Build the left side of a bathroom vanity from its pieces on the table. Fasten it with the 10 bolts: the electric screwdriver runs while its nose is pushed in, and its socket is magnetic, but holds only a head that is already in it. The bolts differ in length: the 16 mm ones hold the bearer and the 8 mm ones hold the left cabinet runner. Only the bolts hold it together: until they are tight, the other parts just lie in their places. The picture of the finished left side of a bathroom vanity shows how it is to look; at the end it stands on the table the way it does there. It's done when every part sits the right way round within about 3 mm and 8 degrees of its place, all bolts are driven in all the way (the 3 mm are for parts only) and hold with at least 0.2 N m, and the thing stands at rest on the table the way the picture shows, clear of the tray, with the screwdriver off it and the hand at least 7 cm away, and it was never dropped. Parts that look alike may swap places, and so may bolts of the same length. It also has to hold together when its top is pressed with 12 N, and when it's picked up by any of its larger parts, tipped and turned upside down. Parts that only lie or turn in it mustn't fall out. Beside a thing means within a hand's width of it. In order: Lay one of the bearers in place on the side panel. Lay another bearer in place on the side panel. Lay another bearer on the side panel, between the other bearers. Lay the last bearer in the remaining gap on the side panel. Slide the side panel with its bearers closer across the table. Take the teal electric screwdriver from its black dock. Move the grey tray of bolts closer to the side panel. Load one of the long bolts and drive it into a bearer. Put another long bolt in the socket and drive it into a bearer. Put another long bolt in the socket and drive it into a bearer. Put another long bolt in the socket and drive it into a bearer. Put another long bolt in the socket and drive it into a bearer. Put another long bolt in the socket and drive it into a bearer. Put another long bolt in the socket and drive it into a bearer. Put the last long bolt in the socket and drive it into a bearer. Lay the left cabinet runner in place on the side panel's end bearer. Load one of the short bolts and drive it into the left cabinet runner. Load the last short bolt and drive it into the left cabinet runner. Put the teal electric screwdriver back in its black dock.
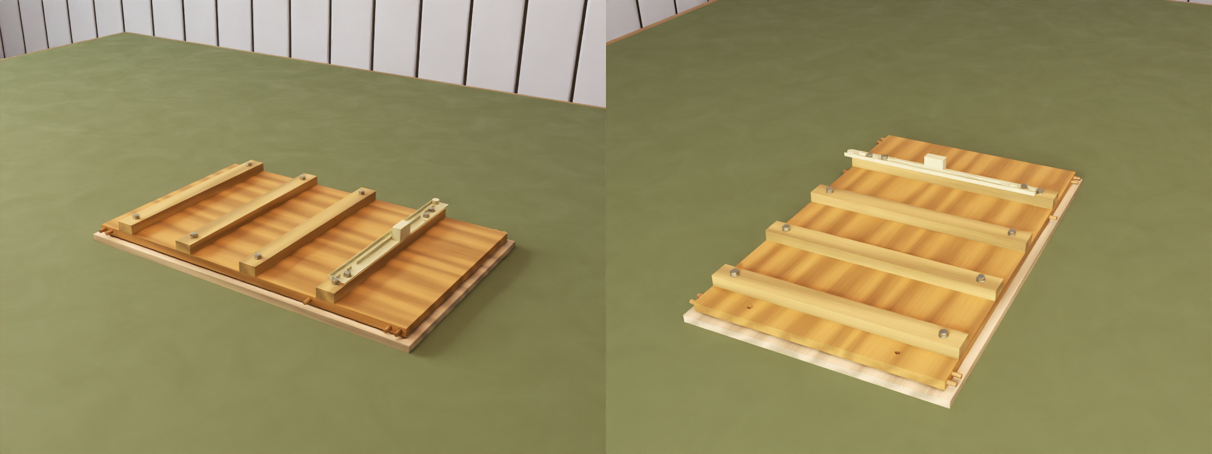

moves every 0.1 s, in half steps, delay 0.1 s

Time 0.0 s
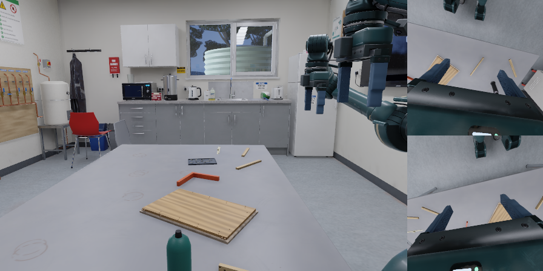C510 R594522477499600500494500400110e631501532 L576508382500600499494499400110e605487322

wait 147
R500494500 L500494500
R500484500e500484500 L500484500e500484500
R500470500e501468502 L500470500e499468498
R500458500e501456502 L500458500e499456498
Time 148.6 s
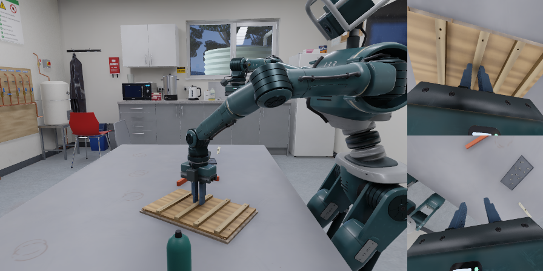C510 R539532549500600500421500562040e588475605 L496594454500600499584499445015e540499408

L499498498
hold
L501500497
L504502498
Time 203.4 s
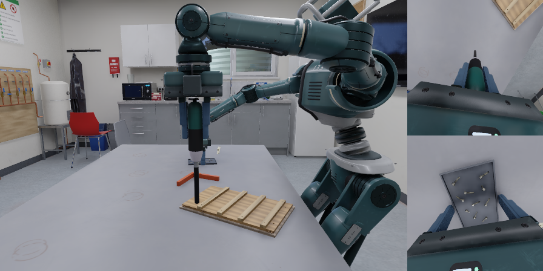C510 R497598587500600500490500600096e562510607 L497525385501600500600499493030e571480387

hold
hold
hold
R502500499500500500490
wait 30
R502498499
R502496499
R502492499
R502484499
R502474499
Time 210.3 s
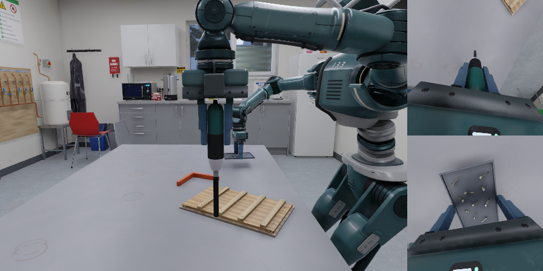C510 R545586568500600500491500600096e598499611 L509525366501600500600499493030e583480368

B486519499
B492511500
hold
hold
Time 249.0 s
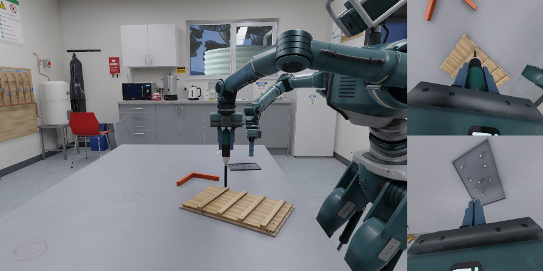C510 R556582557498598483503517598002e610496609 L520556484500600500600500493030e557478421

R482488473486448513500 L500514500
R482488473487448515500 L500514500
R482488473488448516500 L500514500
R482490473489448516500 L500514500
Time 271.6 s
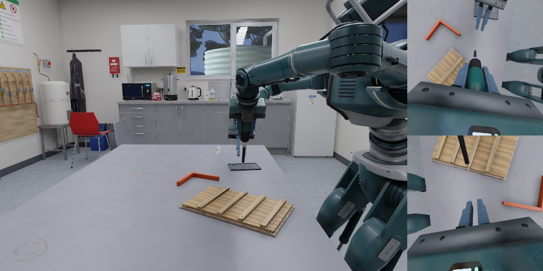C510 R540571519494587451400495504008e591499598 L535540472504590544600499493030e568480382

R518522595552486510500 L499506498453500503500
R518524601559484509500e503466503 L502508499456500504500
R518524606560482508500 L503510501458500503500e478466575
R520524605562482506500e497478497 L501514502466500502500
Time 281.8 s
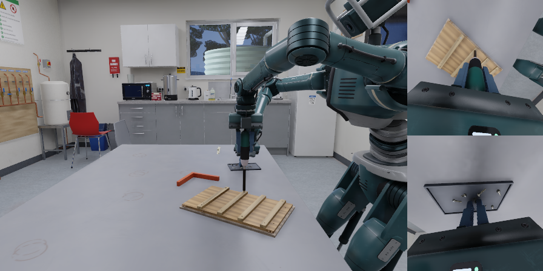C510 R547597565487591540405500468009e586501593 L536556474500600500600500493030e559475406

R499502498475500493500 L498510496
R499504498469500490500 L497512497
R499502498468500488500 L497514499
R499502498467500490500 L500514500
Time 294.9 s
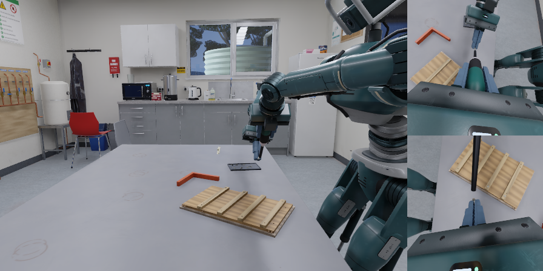C510 R552569494492580440403479485002e585501592 L550539464506571570600499492030e585489362

R500496500498500501500 L497504512
R500498500 L499504507
L501504506
L502504504
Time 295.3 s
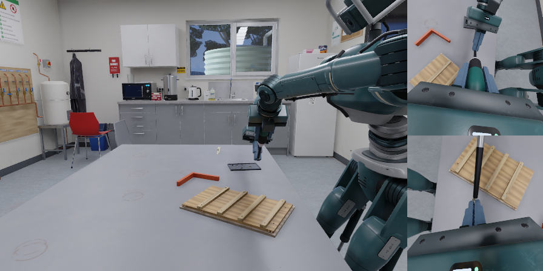C510 R552569494492579440403479485002e585501592 L549540467506571570600500492030e584490363

L503502503
hold
L503502503
L503502501
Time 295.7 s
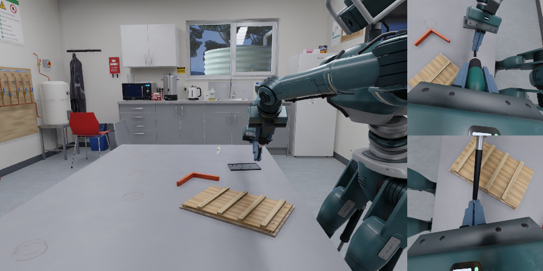C510 R552569494492579440403479485002e585501592 L549541467506571570600499492030e583490363

R501496497 L504502500
R502496499499508494500 L504500500
R504496500498518481500 L503500501
R504498500498526475500 L501502502
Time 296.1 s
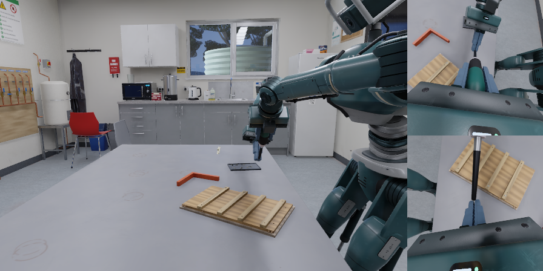C510 R552569494493580440402483489002e585501592 L550541467506571570600500493030e584490363

R505498498499528472500 L499504503
R504498498497520479500 L497504503
R502498499499510492500 L498504505
L499506507
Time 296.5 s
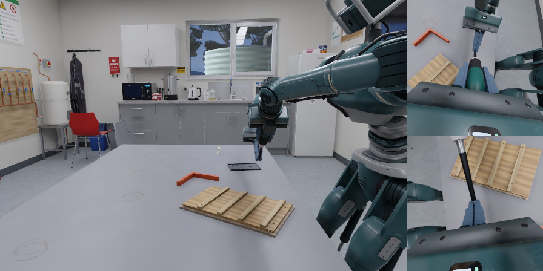C510 R553569494496580440400500506001e585502592 L550541467506571570600499492030e583490364

L501506506
L499508507
L500508509
L500504504
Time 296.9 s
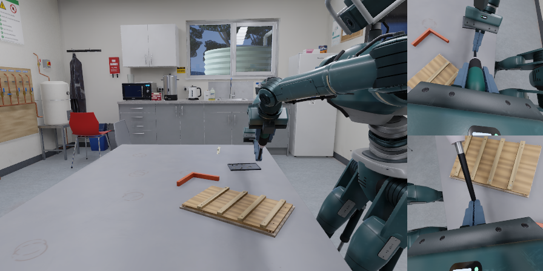C510 R553569494496581441400500507001e585502592 L550542468506571570600499492030e582490364

L499498498
L500496496
L500496496
R500498496
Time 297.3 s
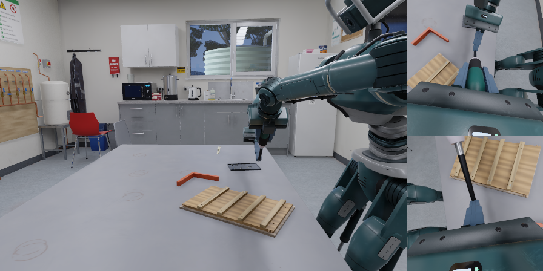C510 R553569494496581441400500507000e585501592 L550542467506571570600499492030e583490364

hold
R500500500500500500500 L500498500500500500500
hold
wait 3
R501500502500500500514
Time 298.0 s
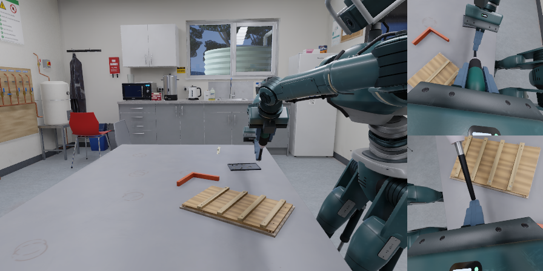C510 R553569494496580441400499507000e585501591 L550542467506572570600499492030e583490364

R501500502500500500513
hold
hold
hold
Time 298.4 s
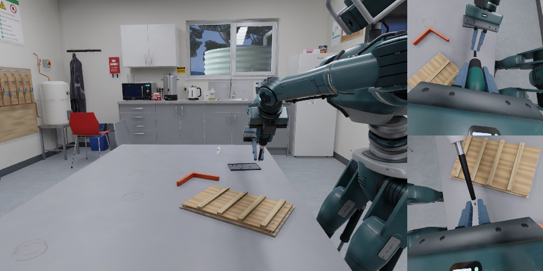C510 R553569494496580441400500507013e585501592 L550542467506572570600499492030e583490364

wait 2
L501496497
L499492494
L500486489503500501500
L499480483
L500482485
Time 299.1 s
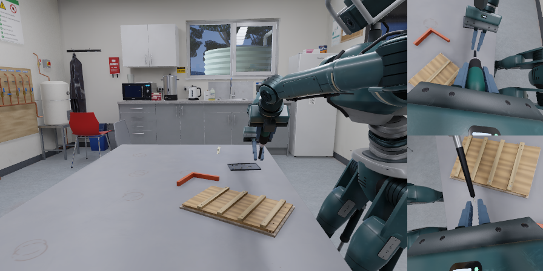C510 R553569494496580441400500507013e585501592 L550539465506571570600499492030e586490362

L500486489
L500492496
hold
L500498500
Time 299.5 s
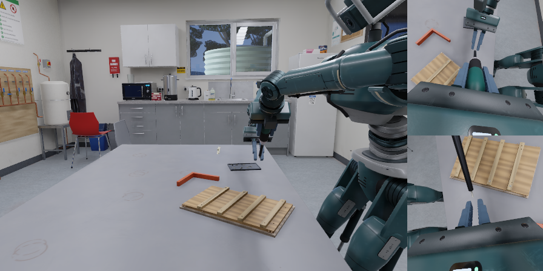C510 R553569494496580441400500507013e585501592 L550537463506571570600499492030e587489361

hold
hold
hold
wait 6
R501500506 L500500500497500499500
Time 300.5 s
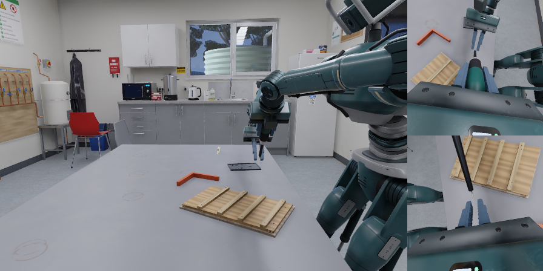C510 R553569494496580441400499507013e585501592 L550537463506571570600499492030e587489361

R504500518500500500496 L500500500489500500500
R505500535499504498500 L499502503477500503500
R503502551499510494500 L499504503467500504500
R500504555502524484500 L501508502460500502500
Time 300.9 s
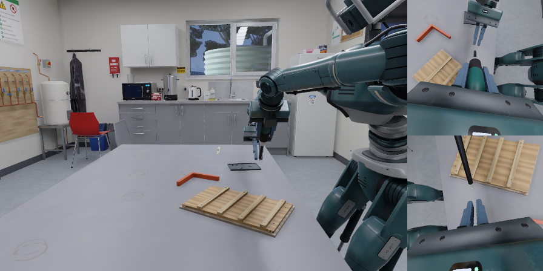C510 R553569499495580441400501509008e590501596 L550538464505579561600500492030e582485365

R497506547501540473500 L501510497455500502500
R493508538501552467500 L501510497453500503500e454448560
R492508536500558465500 L501506497454500505500
R493508534499562463500 L501508497456500504500
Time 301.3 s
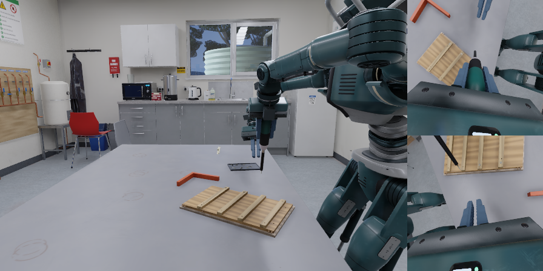C510 R552570509493582443410520540008e595500600 L550541463503595531600499493030e572474378

R494508531499564463500 L502510499458500503500
R492510532499564463500e510490509 L500516500469500503500
R493510534499564463500 L500524500481500502500
R495510533498564466500 L500526500491500500500
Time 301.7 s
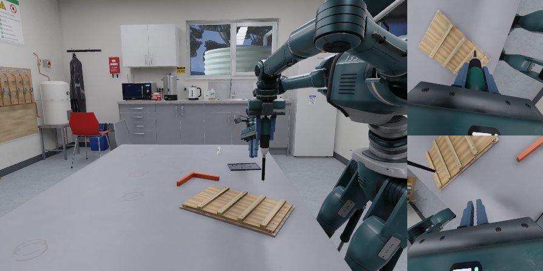C510 R551572516490584446447541574008e598499603 L550544463501600503600500493030e566470390

R495512533498564466500 L501520502
R495512533496564467500 L499512503
R494510536494564467500
R494508536494566467500
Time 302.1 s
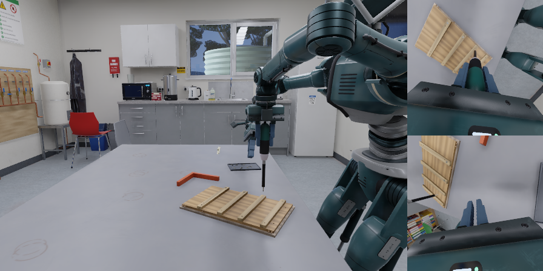C510 R549574523486585450499550586008e602499605 L550548463501600501600499493030e565472391

R492508536494566467500e512492508 L502498499498500501500
R492508536493566470500
R494506536493566470500 L500498500
R494506536493566470500
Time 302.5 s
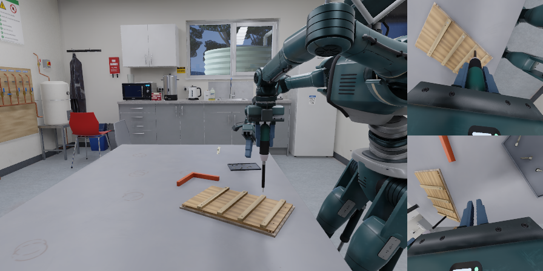C510 R547576531483587453552548571008e605498607 L550548463501600500600499493030e565472392

R491508534492566471500
R490510533491566474500
R489510535491568474500
R492510536491568474500e509494505
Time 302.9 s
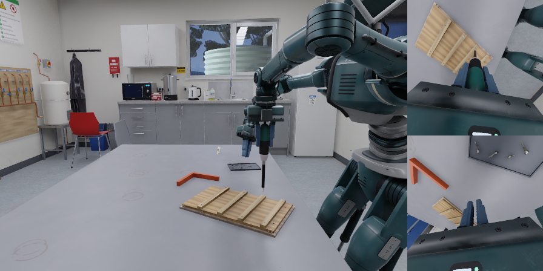C510 R545578539479588457588536532008e608498608 L550548463501600500600499493030e564472392

R494510536489568474500 Le501494502
R495508533487568475500
R495508533487568475500
R493510534488566477500
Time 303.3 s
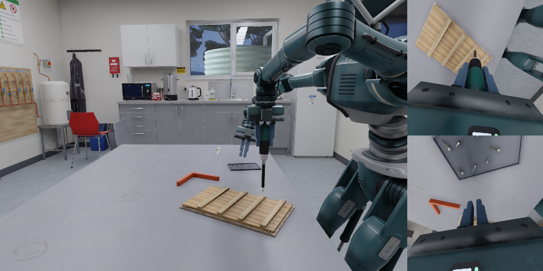C510 R544580547475589461596519481008e611497609 L550548463501600500600499493030e565471392

R490514533489562479500
R493524525491550484500
R496534517493534490500
R499536507496518495500
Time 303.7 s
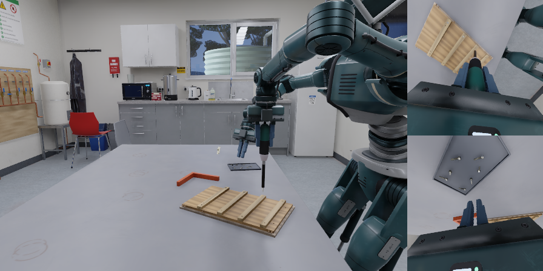C510 R542584553472590465581503442008e611499609 L550548463501600500600499493030e565471392

R497530503499506498500
R498518501
hold
hold
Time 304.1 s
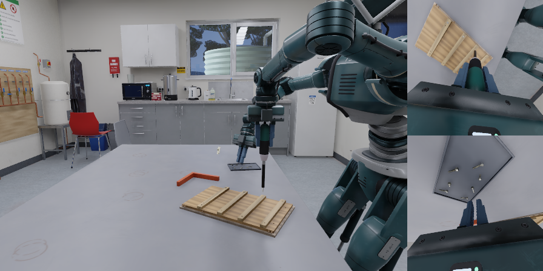C510 R542590554472590466578501438008e610500609 L550548463501600500600499493030e565471392

hold
R500500500
hold
hold
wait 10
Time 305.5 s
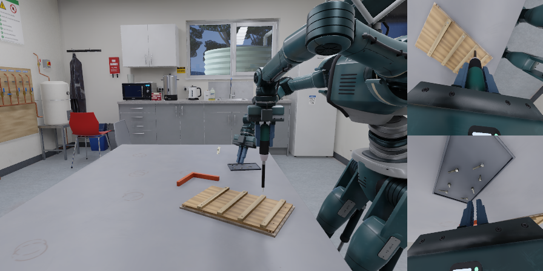C510 R542590554472590466578501438008e610500609 L550548463501600500600499493030e565471392

hold
hold
hold
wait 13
R500502500 L501500502
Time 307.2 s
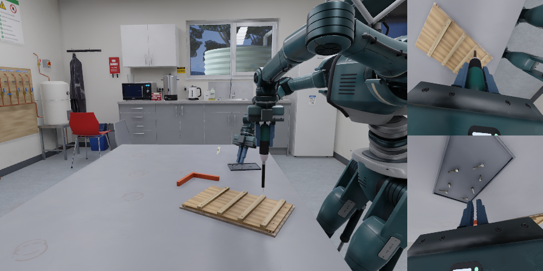C510 R542590554472590466578501438008e610500609 L550548463501600500600499493030e565471392

R503510501500502500500 L502504504
R506520504500504500500 L501510508
R506526504500504500500 L500516509
R506526504 L500516509
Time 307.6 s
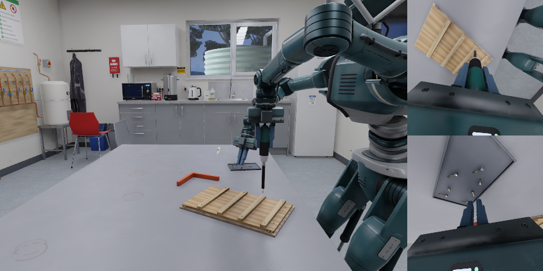C510 R543593554471590466577501436008e610502608 L550551464501600500600499493030e564472393

R503520501500502500500 L500512504
R500512500 L501506502
R500506500 L500504500
R500504500500500500492 L500504500
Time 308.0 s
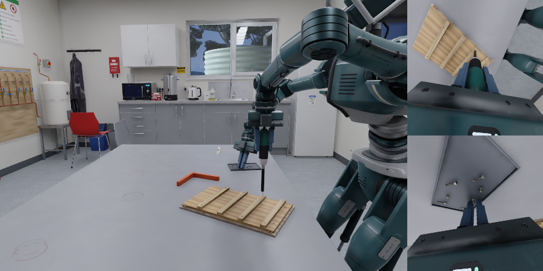C510 R543597555471590466577501436008e609503608 L550553465501600500600499493030e563473394

L502502499
L502502499
L498502501
hold
